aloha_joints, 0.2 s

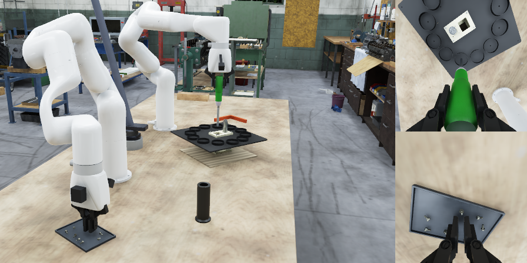R joints 29 -23 -109 145 -45 33 -124, 154 -710 38, -1 -5 -100, 99 -16 0, 9. L joints 140 44 -128 125 34 86 -76, 371 135 295, 1 -1 -100, -97 -23 -1, 34. Camera 630 -1581 596, -19 94 -29, 98 21 2
[2.440, 0.776, -2.227, 2.190, 0.597, 1.500, -1.333, 0.39, 0.498, -0.402, -1.896, 2.524, -0.784, 0.578, -2.161, 0.10]

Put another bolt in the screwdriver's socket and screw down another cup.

[2.444, 0.781, -2.227, 2.200, 0.602, 1.492, -1.334, 0.00, 0.498, -0.403, -1.896, 2.523, -0.784, 0.579, -2.161, 0.11]
